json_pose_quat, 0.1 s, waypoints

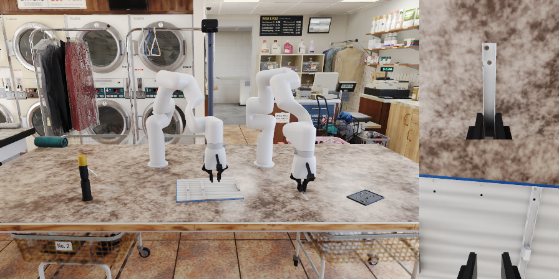R 440 19 81, 0 1 -100, 18 -98 0, 26. L 519 417 68, 0 0 -100, 1 -100 0, 11. Camera 1715 -7 627, -96 0 -27, 0 100 0
{"right": {"position": [0.440, 0.019, 0.081], "rotation": [0.002, -0.996, -0.092, -0.003], "gripper": 0.026}, "left": {"position": [0.519, 0.417, 0.068], "rotation": [0.000, 1.000, 0.005, 0.002], "gripper": 0.011}}

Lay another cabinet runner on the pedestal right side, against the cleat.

{"right": {"position": [0.451, -0.056, 0.084], "rotation": [0.002, -0.994, -0.114, 0.002], "gripper": 0.027}, "left": {"position": [0.506, 0.382, 0.072], "rotation": [0.001, 0.987, -0.158, -0.002], "gripper": 0.000}}
